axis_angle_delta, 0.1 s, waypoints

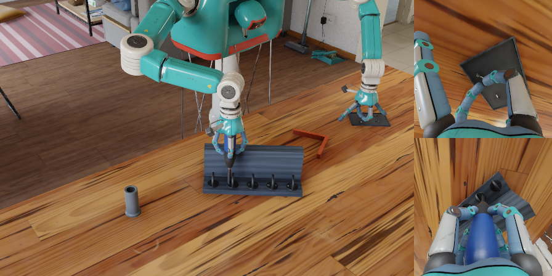R 433 -422 908, 1 1 -100, -75 66 0, 28, tips 0 -20 123, 20 0 122, 0 21 123, -22 0 122. L 499 252 779, 0 0 -100, -88 48 0, 4, tips 0 9 111, 96 0 109, 0 -9 111, -94 0 110. Base. Camera 1240 -1269 1702, -62 57 -54, 68 73 0

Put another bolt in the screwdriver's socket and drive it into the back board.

right position: -0.2 -0.1 -0.4; rotation: 0.17 0.97 -0.16 0.4; gripper: 1.3; thumb: 0.0 3.2 -2.2; index: -4.1 0.2 -3.5; middle: 0.2 -4.3 -3.8; ring: 4.0 0.2 -3.1
left position: 0.0 -0.1 0.1; gripper: 0.4; thumb: 0.0 0.0 0.0; index: 0.0 0.0 0.0; middle: 0.0 0.0 0.0; ring: -0.2 0.0 -0.2
base: 0.0 0.0 0.0
